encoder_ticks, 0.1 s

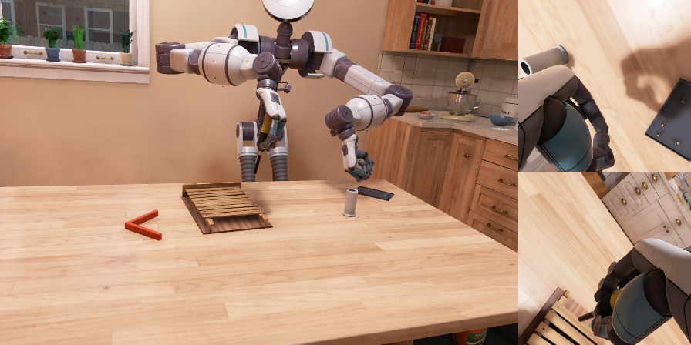R joints 103 50 -83 95 53 -73 35, 830 -301 254, -5 -29 -96, 99 14 -9, 20, tips 22 39 153, 34 78 154, 9 80 154. L joints 88 34 -86 101 32 -94 -11, 733 184 114, 23 85 -48, -51 53 68, 0, tips 24 -49 133, 28 -65 135, 9 -56 78. Torso joints 488. Base. Camera 2050 -702 539, -91 30 -29, 29 96 8
3215,2617,1105,3124,2649,1214,2441,20,22,39,153,34,78,154,9,80,154,3048,2435,1072,3193,2415,984,1922,0,24,-49,133,28,-65,135,9,-56,78,488,0,0,2048

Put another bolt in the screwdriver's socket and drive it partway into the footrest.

3223,2572,1112,3127,2651,1171,2511,5,23,62,145,32,69,152,8,67,149,3042,2432,1042,3217,2296,985,1980,0,25,-52,131,29,-61,133,9,-56,79,489,0,0,2048
